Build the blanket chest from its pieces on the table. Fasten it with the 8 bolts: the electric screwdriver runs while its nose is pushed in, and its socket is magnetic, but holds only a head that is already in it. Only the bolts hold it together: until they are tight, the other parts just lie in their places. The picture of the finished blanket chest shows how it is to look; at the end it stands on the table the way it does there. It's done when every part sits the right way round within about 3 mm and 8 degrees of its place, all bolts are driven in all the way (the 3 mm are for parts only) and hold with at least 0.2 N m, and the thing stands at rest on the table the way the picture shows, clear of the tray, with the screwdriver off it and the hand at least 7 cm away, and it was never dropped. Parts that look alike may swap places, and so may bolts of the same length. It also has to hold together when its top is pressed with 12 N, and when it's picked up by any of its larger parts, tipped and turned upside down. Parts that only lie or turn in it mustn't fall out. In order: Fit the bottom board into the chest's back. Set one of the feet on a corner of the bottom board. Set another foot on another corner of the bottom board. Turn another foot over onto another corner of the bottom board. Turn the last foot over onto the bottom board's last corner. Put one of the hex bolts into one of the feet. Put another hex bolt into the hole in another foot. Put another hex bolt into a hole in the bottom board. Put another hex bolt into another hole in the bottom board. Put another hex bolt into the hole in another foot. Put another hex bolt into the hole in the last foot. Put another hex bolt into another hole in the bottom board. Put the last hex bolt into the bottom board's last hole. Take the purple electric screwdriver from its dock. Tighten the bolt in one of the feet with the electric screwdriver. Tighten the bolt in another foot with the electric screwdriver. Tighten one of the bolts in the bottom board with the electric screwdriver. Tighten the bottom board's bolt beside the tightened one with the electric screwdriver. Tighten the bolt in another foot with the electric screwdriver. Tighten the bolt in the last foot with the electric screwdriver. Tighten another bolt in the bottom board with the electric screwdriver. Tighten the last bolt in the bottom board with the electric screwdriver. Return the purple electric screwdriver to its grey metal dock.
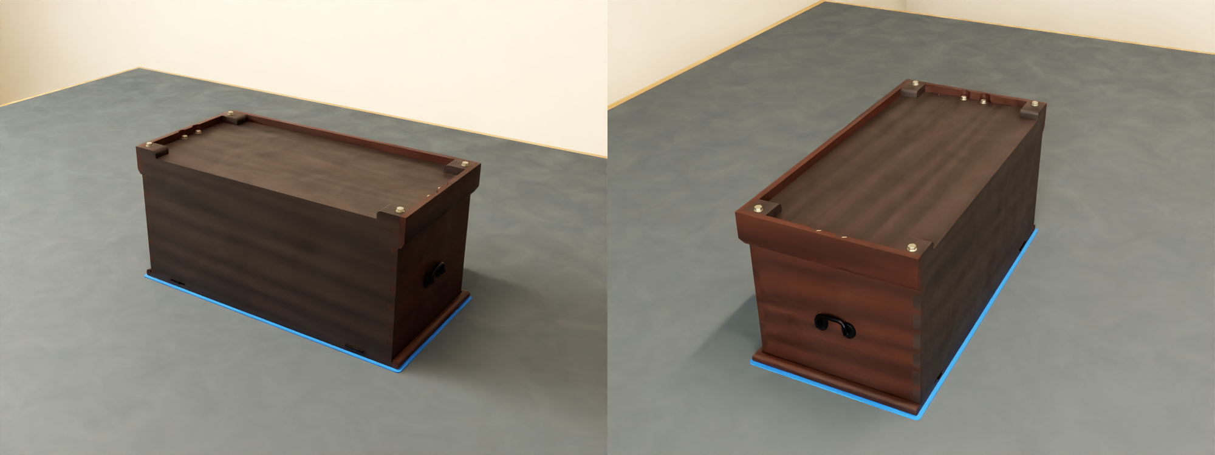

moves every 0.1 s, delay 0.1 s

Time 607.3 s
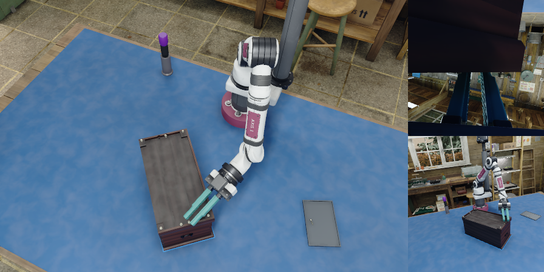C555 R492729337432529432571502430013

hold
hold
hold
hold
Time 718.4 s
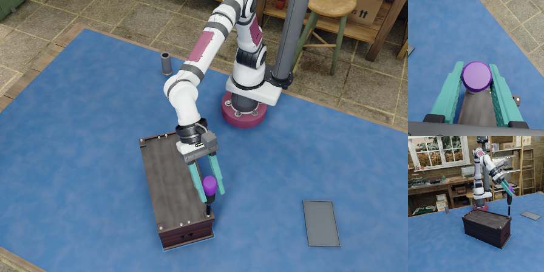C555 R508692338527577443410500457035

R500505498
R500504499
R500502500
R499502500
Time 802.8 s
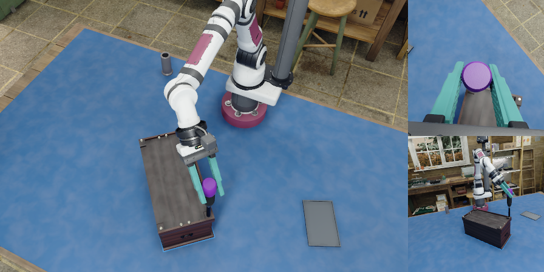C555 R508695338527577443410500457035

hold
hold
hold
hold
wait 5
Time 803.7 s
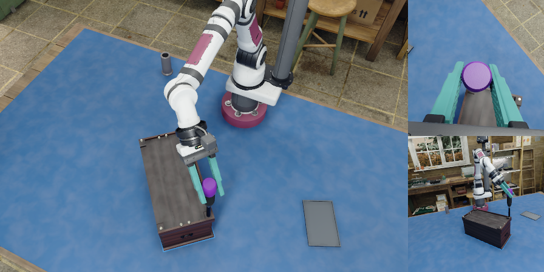C555 R508695338527577443410500457035

hold
hold
hold
hold
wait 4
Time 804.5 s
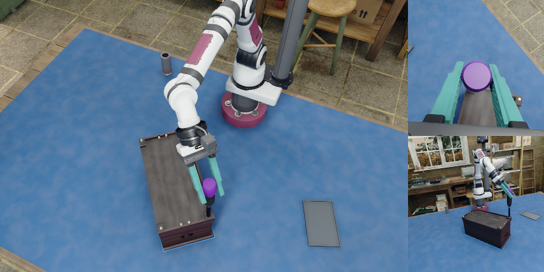C555 R508695338527577443410500457035

hold
hold
hold
hold
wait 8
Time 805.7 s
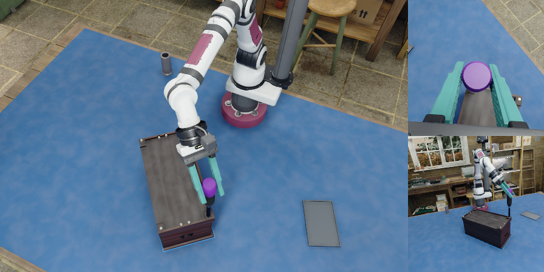C555 R508695338527577443410500457035

hold
hold
hold
hold
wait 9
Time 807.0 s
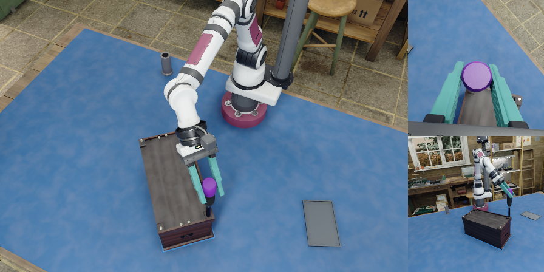C555 R508695338527577443410500457035

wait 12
R500502500
hold
R500503500
hold
R500503501
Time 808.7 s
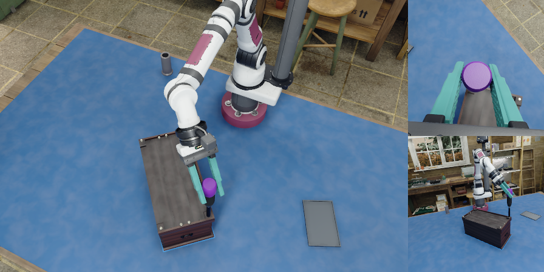C555 R508695338527577443410500457035

hold
R500503500
R500504500
hold
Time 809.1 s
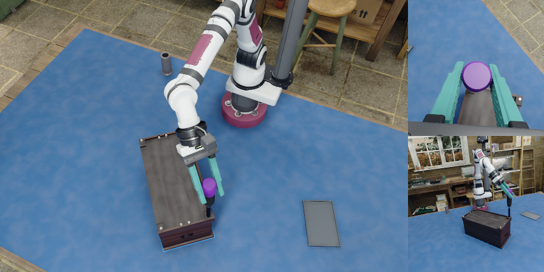C555 R508696338527577443410500457035

hold
hold
R500503500
hold
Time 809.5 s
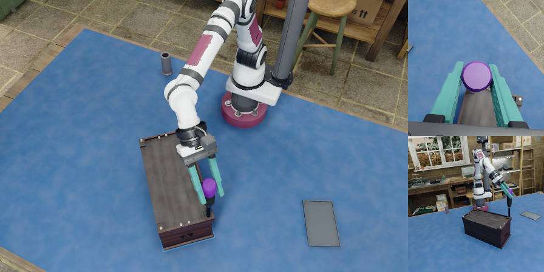C555 R508696338527577442410500457035

hold
hold
hold
hold
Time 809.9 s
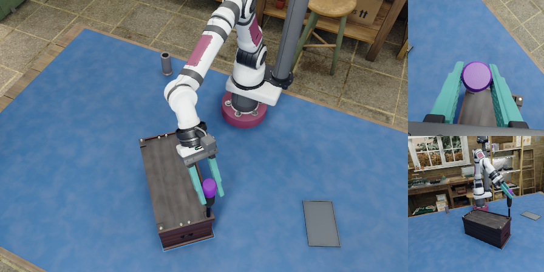C555 R508696338528577443410500457035

hold
hold
hold
hold
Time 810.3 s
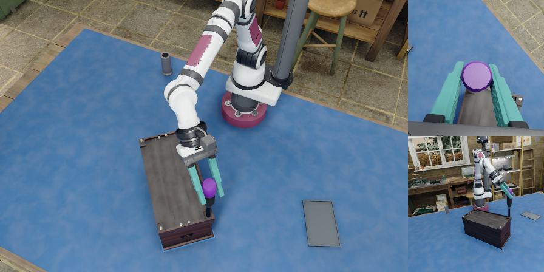C555 R508696338527577443410500457035

hold
R500501500
hold
R500501501
R499503500
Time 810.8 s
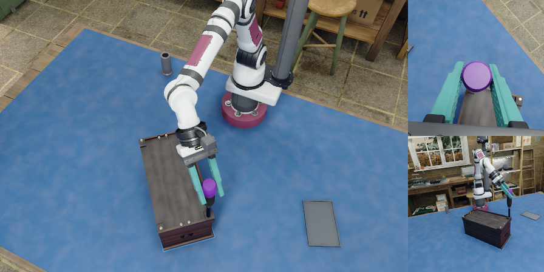C555 R508696338527577442410500457035

R499504500
hold
R500503500
hold
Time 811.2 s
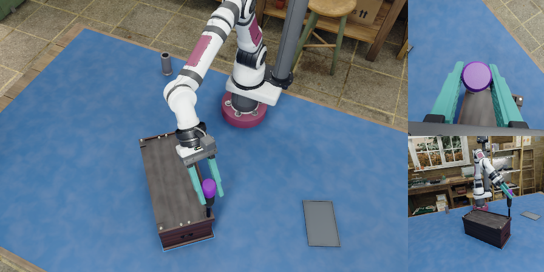C555 R508696338528577443410500457035

hold
hold
R500503499
hold
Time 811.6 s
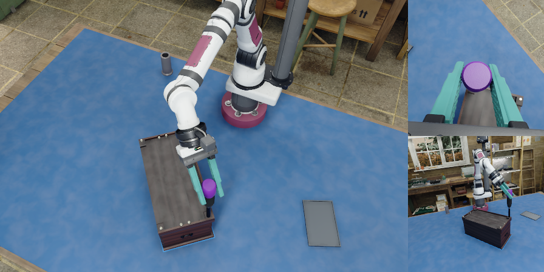C555 R508696338528577443410500457035

R500503500
hold
hold
hold
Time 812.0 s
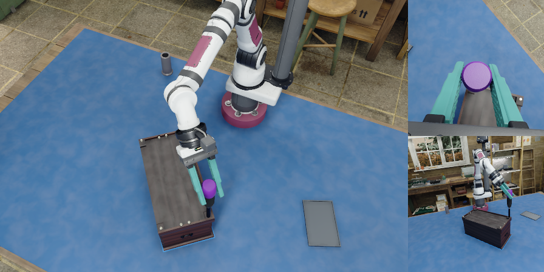C555 R508697338528577443410500457035

hold
hold
hold
R500503500
